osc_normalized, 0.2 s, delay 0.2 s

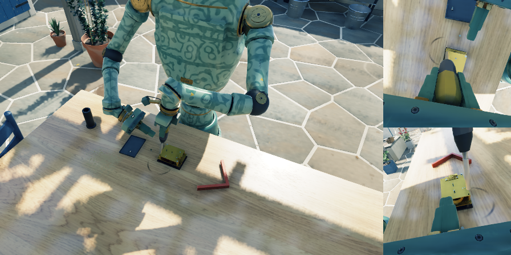R 387 -52 103, 1 91 -41, 100 -1 0, 0. L 437 40 213, 0 -18 -98, -100 -1 0, 31. Base. Camera 1056 404 983, -64 -26 -72, -41 91 3

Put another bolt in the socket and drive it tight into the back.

[0.022, 0.004, -0.021, -0.195, -0.178, 0.084, 1.00, -0.042, 0.140, 0.084, 0.078, 0.000, -0.001, 1.00, 0.000, 0.000, 0.000]
